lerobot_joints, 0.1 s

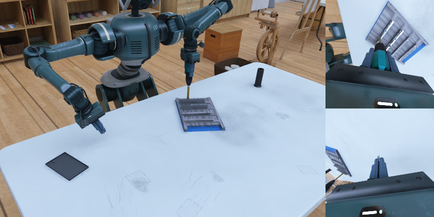R joints 75 90 -88 101 -65 68 19, 376 -407 847, 9 46 -89, -26 -85 -46, 2. L joints 128 40 -118 132 -69 71 -18, 314 138 950, 1 1 -100, 99 -16 1, 33. Torso joints 330. Base. Camera 1356 -873 1575, -67 54 -50, 62 79 3
{"right_j1.pos": 74.9, "right_j2.pos": 90.0, "right_j3.pos": -88.5, "right_j4.pos": 101.0, "right_j5.pos": -65.0, "right_j6.pos": 68.3, "right_j7.pos": 19.4, "right_grip.pos": 2, "left_j1.pos": 128.0, "left_j2.pos": 40.1, "left_j3.pos": -118.2, "left_j4.pos": 132.3, "left_j5.pos": -69.4, "left_j6.pos": 71.1, "left_j7.pos": -17.6, "left_grip.pos": 30, "t1.pos": 330.2, "forward.pos": 0.0, "left.pos": 0.0, "turn_left.pos": 0.0}

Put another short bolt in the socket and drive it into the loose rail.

{"right_j1.pos": 73.9, "right_j2.pos": 89.7, "right_j3.pos": -88.3, "right_j4.pos": 103.7, "right_j5.pos": -61.5, "right_j6.pos": 65.1, "right_j7.pos": 11.5, "right_grip.pos": 0, "left_j1.pos": 127.7, "left_j2.pos": 40.5, "left_j3.pos": -118.4, "left_j4.pos": 132.5, "left_j5.pos": -70.0, "left_j6.pos": 70.3, "left_j7.pos": -17.7, "left_grip.pos": 0, "t1.pos": 330.0, "forward.pos": -0.1, "left.pos": 0.1, "turn_left.pos": 0.0}
